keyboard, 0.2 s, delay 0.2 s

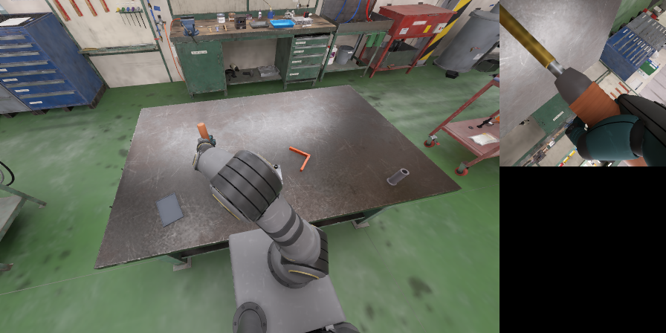R -150 496 530, 45 20 87, -88 24 40, 0, tips 30 55 86, 17 30 60, 4 29 59. Base. Camera 1542, 0 80 59, 100 0 0

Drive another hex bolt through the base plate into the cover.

> d5 r2 s7 i3 j2
